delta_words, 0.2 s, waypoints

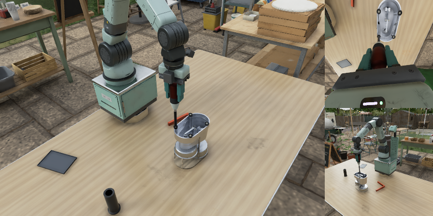R 18 505 714, 0 100 0, 85 0 -52, 37. Camera 848, -3 62 79, 100 5 0

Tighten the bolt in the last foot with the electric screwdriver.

R right 3 up 1 tipaway 0 close 10
